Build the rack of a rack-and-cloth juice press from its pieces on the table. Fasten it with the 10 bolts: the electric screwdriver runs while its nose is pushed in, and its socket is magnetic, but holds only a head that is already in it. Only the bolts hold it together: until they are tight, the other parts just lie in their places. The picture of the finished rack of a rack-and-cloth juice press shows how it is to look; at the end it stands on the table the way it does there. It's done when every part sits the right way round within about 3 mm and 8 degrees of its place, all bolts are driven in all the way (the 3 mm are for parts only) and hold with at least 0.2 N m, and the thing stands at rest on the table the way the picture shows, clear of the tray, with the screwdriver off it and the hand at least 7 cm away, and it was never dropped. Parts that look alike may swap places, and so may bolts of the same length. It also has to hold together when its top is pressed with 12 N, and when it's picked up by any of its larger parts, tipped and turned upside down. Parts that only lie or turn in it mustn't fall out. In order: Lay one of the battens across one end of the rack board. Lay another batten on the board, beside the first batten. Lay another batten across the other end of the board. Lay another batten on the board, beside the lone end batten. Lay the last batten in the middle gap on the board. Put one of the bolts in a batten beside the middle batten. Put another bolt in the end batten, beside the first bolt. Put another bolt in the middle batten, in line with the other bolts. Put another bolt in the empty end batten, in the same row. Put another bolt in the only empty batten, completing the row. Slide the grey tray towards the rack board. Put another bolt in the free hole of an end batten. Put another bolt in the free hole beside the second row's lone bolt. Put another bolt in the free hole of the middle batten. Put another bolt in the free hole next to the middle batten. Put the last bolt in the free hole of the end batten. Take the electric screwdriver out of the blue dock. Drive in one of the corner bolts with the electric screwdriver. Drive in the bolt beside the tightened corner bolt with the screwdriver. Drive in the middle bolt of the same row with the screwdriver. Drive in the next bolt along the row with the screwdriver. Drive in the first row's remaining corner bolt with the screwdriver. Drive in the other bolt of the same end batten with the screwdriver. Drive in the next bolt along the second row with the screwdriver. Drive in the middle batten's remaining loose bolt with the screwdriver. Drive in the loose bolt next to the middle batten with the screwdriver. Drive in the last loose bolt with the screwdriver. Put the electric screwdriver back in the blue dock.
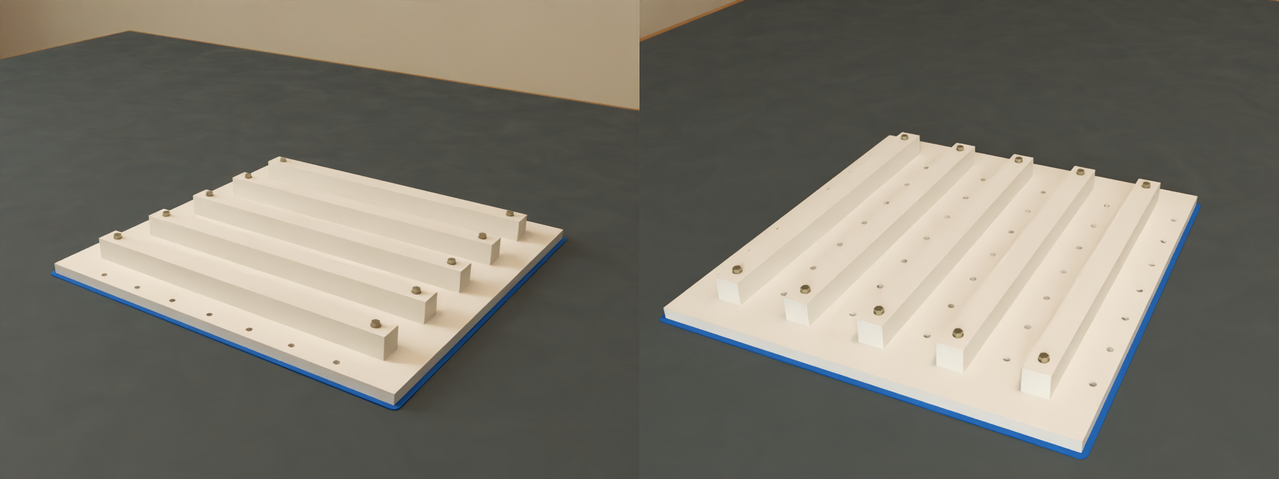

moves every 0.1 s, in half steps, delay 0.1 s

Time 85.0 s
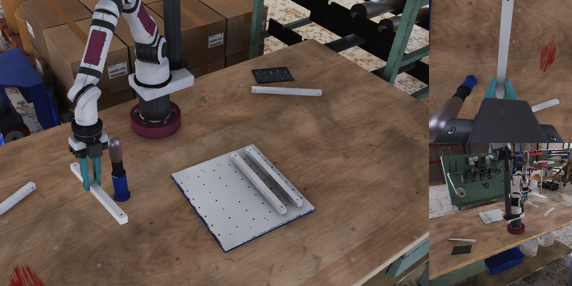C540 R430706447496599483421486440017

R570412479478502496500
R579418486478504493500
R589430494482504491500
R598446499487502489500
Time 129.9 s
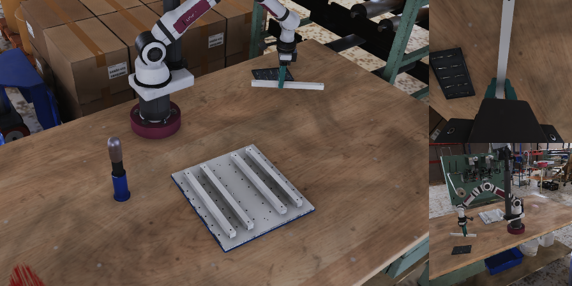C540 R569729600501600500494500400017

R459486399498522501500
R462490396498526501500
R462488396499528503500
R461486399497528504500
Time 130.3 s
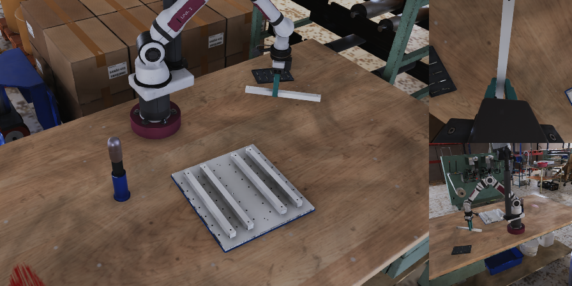C540 R560726579502600501478501403017

R459488399496526502500
R457492400498526501500
R459494399498528501500
R461496399498528501500
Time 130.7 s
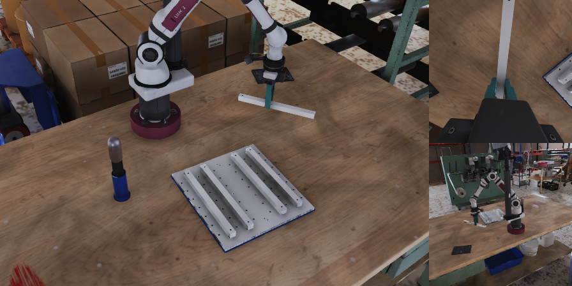C540 R552724558501600501460501408017

R460500397496528502500
R458502398497528504500
R459502395496528502500
R460502392498526501500
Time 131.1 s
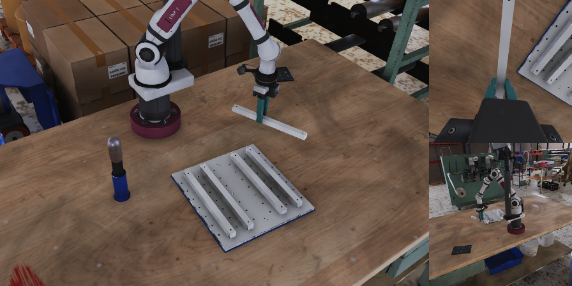C540 R544724538501600501443501418017

R459504395498526501500
R459504395496528502500
R458506393496528502500
R459506391496528502500
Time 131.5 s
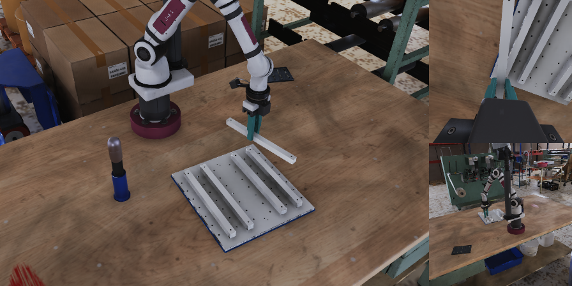C540 R536724516501600500428501430017

R461506394498528501500
R463508398496526502500
R465512401496522502500
R466520407496518502500
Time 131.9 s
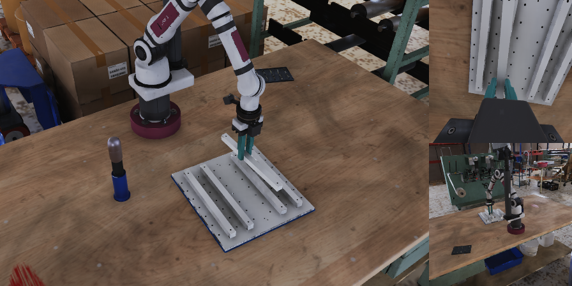C540 R528726495500600500417500444017

R473536431498512501500
R482546457
R491540478
R497526490
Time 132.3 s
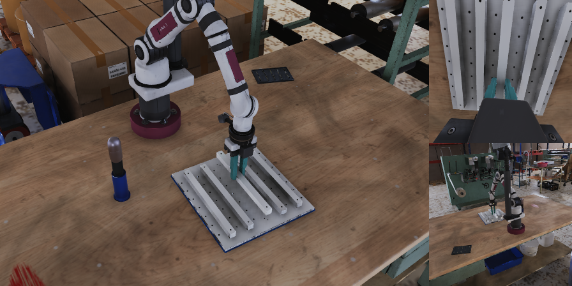C540 R524733483500600500413500450017

R498516496
hold
R497504499
hold
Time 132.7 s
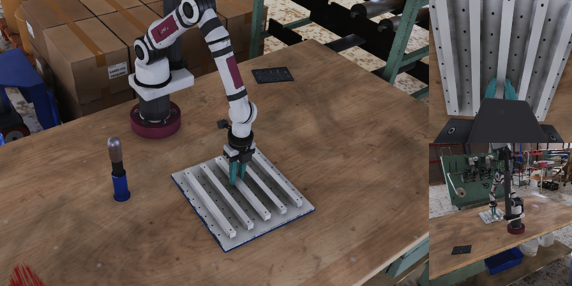C540 R523736482500600500413500450017

R500500500
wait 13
R502502499
R501506497
R499508498
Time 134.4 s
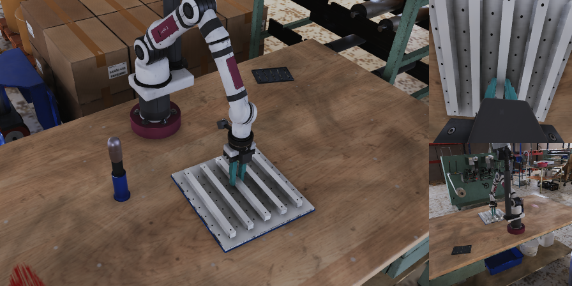C540 R523737482500600500413500450017

R500508500
R501508502
hold
hold
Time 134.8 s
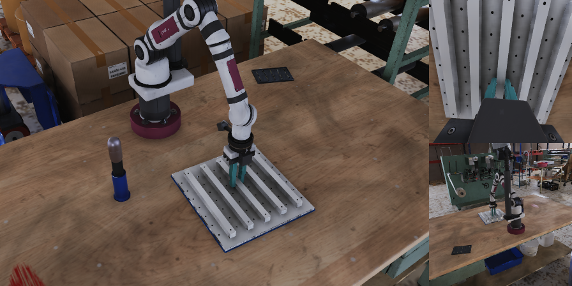C540 R523738482500600500413500450017

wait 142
R500502500500500500514
R500502500500500500513
hold
hold
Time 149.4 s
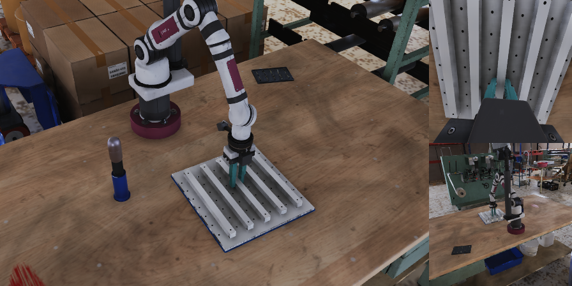C540 R523738482500600499413500450024

hold
R500492500499500498500
R500482500496500497497
R502464504495500496507
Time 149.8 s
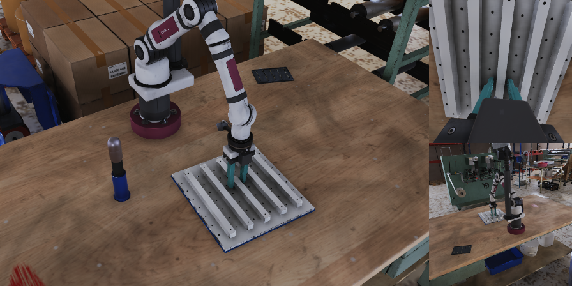C540 R523738482501600499413500450027

R507450510495498496494
R510452537497494499500
R515466573503492505487
R515480598506492511500
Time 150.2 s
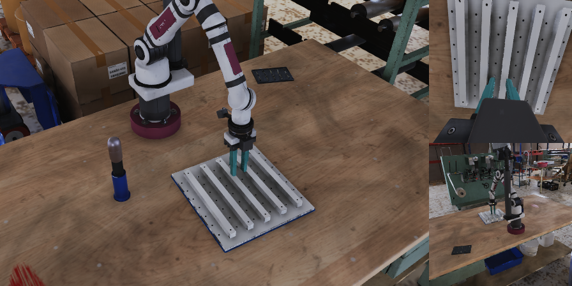C540 R525729487502600496414500448017

R515486607508494516500
R516488609507496519500
R517488611506496520500
R519488612501494520500
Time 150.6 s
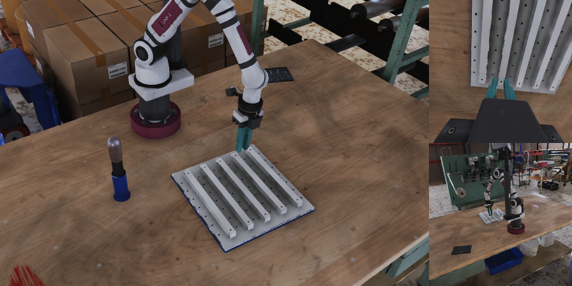C540 R528725509491600499417492445014

R519490612498492519503
R518494610496492518500
R516496609492492515500
R518496608489490514495
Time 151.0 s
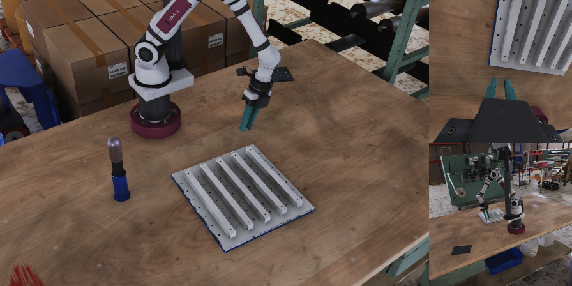C540 R532723531479598494422479441017

R520492609488490511500
R525494609486492507500
R527500608482492505500
R526504606482494500500
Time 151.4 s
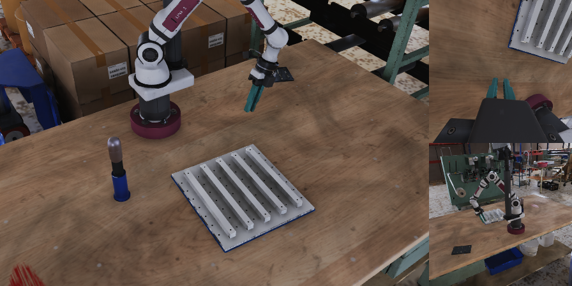C540 R536722553473594481427467440012

R523504605483496498500
R525504604483498493500
R526508606481500490500
R527512608481504485500
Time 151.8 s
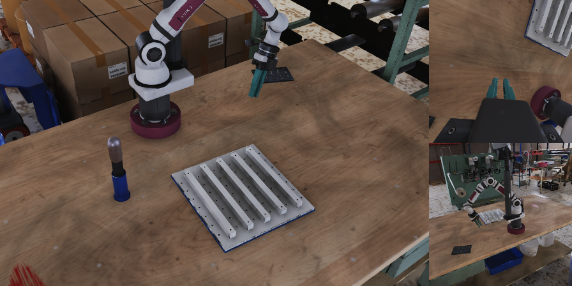C540 R541722574476591467428460443012

R527512608485506483500
R530512606487508480500
R533514607490510476500
R531514608491514473500
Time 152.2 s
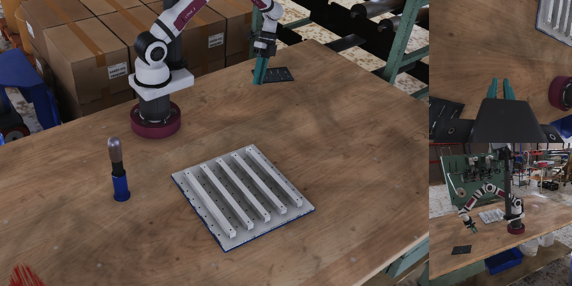C540 R546724595485589457421463451012

R528516607493516470500
R526514603498518470500
R527512601501520468500
R525510597507518469500
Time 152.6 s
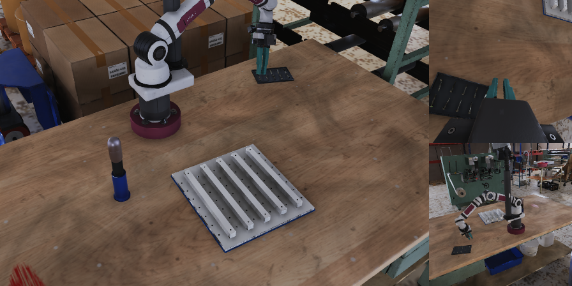C540 R552727617497588453410477463012

R522512595510514472500
R520520586510508477500
R518530574511504483500
R512534550510500488500
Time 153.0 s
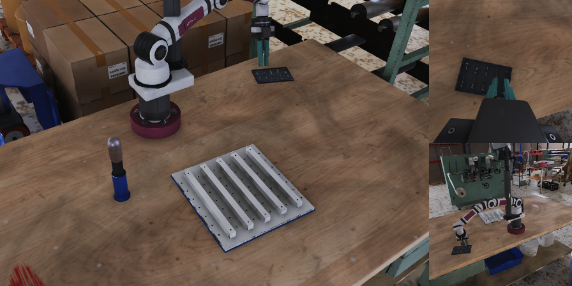C540 R556730635509590457404495471012

R508532525
R505526509
R504516503
R502508499
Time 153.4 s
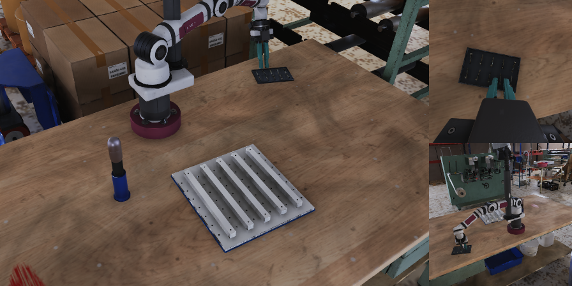C540 R557735640512591460404500471012

hold
hold
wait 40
R500502500
R500510500500502500500
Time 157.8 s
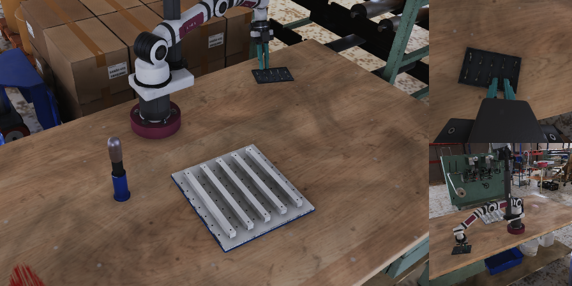C540 R557736639512591461404500470012

R498518501
R498516501
R498512501
hold
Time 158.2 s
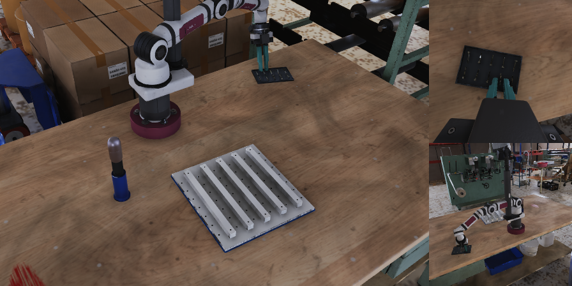C540 R557739639512591461404500471012

R500504500
hold
R502502499500500500488
hold
hold
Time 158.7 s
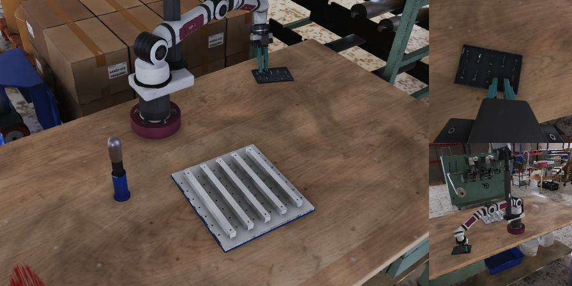C540 R557740640512591461404500471012

hold
R500500500
R500498500
R500492500
R500484500
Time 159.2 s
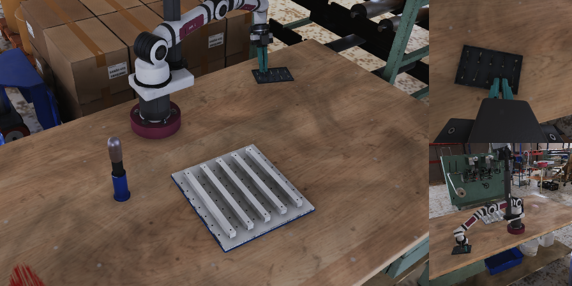C540 R557739639512591461404500471006

R500480500
R500482500
R500486500
hold
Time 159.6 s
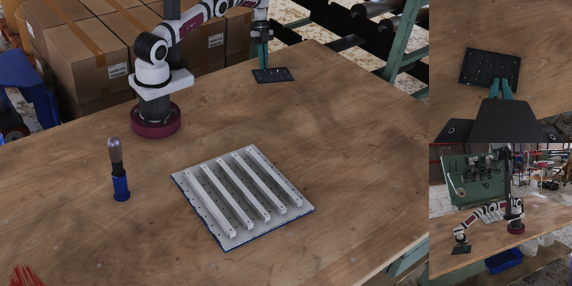C540 R557736640512591461404500471006

R500498500
hold
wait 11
R500498500
R502492499
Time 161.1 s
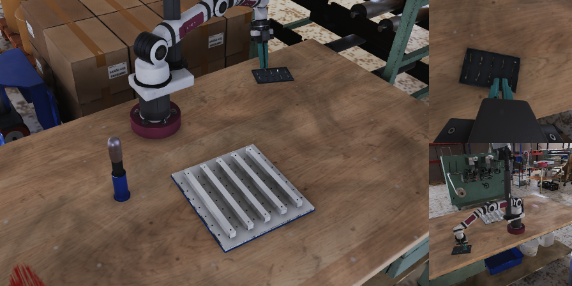C540 R557735640512591461404500471006

R502484495
R502478478497502504500
R501474459495502507500
R502476429490500516500
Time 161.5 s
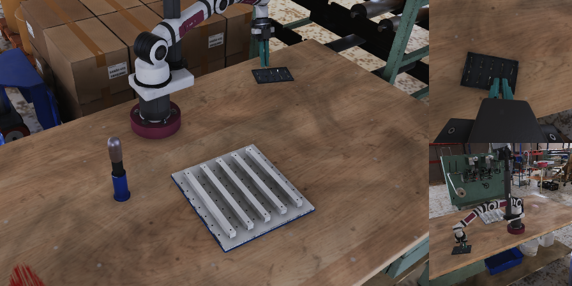C540 R558732637510591460404498472006

R501480407486498525500
R499486394485494532500
R497488394488490533500
R497486394492488536500
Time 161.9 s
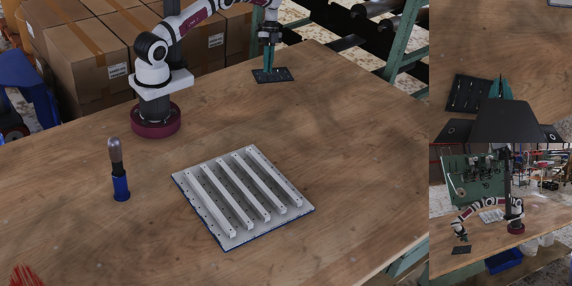C540 R558728621498589454406483470006

R497486394495490539500
R497488394498492539500
R494490393501492538500
R492488389506494537500
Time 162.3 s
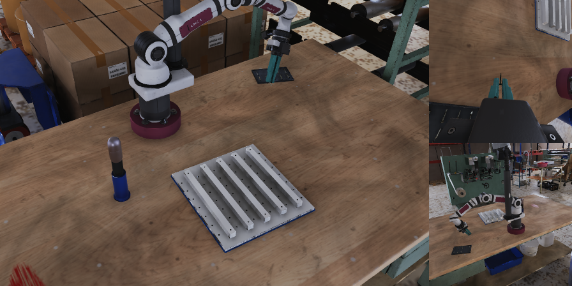C540 R558725597477584451418456464006

R491486387509496536500
R490486388511496535500
R486488390516496535500
R483492394519498533500
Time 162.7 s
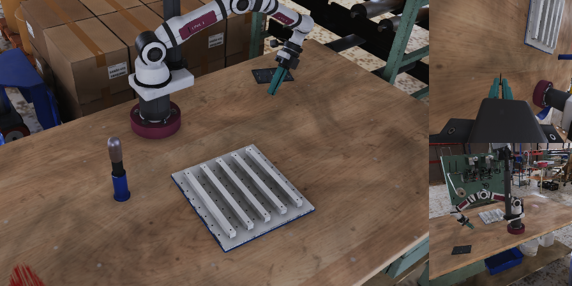C540 R556723574459580457432441457006

R480494396521500532500
R474492398522502529500
R469492401525502527500
R465494406529502526500
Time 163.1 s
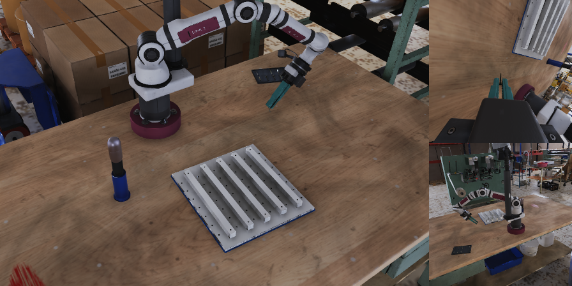C540 R551721553442576470444436447006

R460496410531504525500
R457494417530506523500
R451494422531506520500
R447496428532506517500
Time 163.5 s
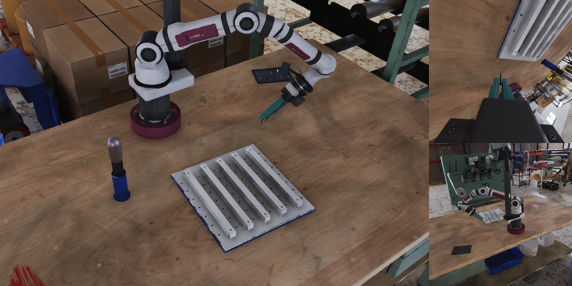C540 R543720536430570488452441435006

R443498433533508517500
R439498439534510514500
R437498443535510511500
R436498445536510508500
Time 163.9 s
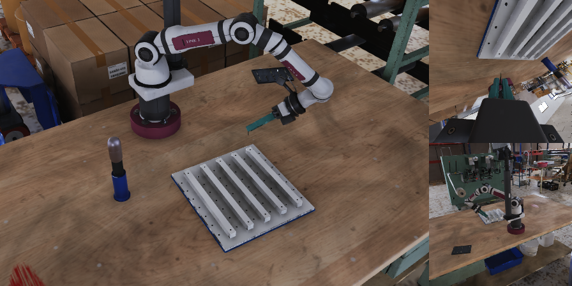C540 R531720523423563509453453425006

R437500447535512507500
R438504449535514502500
R439506451534516500500
R439504451532516497500
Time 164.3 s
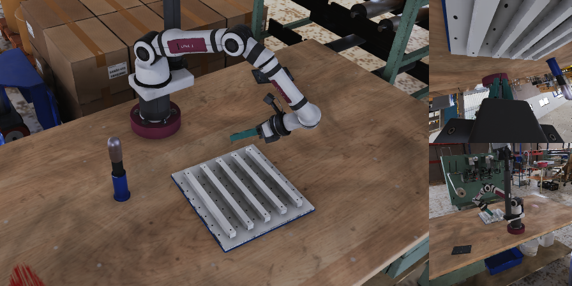C540 R519720512423556532446472420006

R438502449530518493500
R436504445527522491500
R438510446522526491500
R447522453514524493500
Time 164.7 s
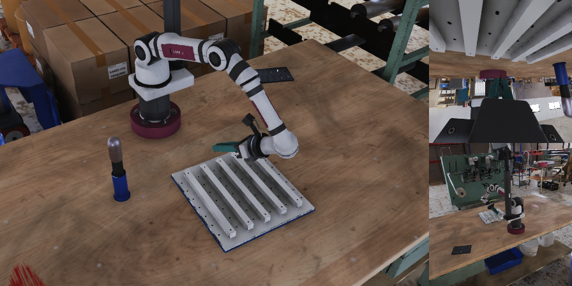C540 R506721502433550554434491426006

R460530467507518496500
R479530481
R495524494500502500500
R500516500
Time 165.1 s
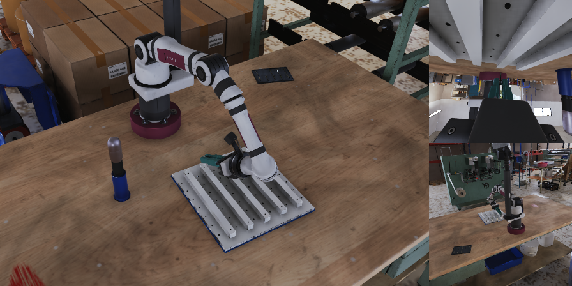C540 R499726496440549564426497433006

R500508500
hold
R502500499
hold
hold
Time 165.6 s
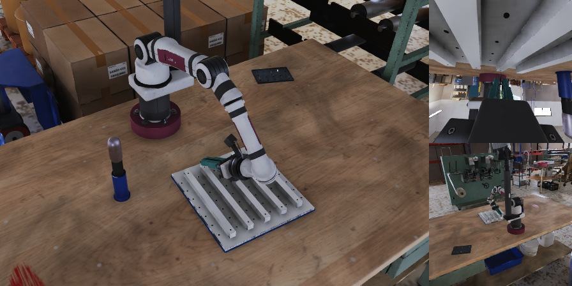C540 R499728496440549564426497433006

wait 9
R501504502
R503506501
R502508499
R500510500
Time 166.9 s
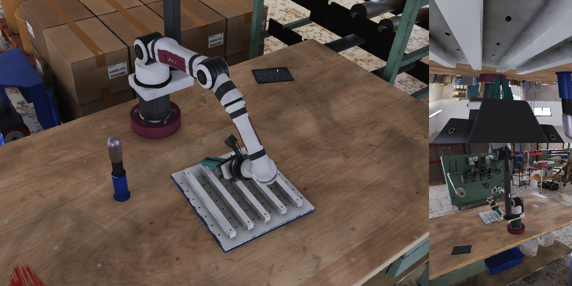C540 R500729496440549564426497433006

R500510500
R500508500
R500508500
R500510500
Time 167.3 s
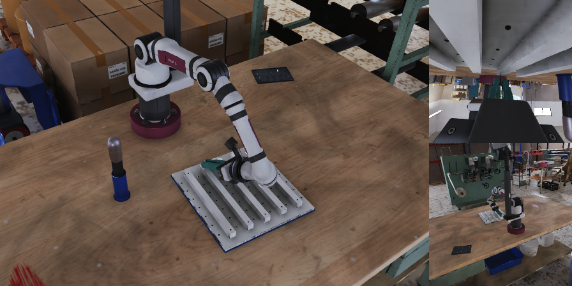C540 R500730496440549564426497433006

R500508500
R500504500500500500515
R500502500500500500507
hold
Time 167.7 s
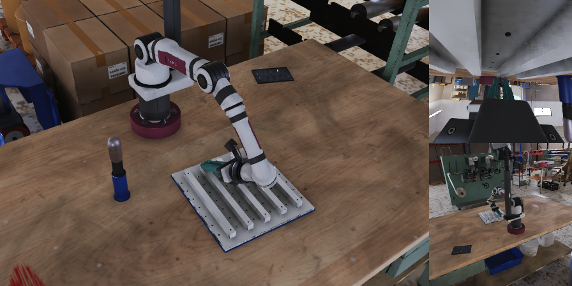C540 R500732496440549564426497433016

hold
hold
hold
hold
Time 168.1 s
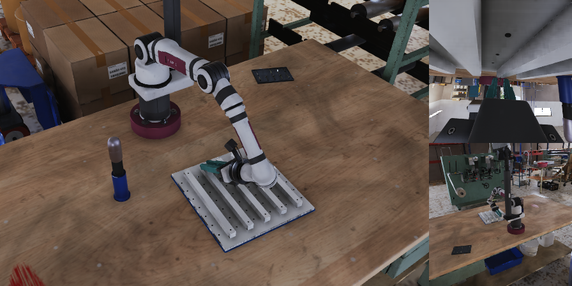C540 R500732496440549564426497433013

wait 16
R500494500
R500484500
R502470508500498500500
R507458523500494500500
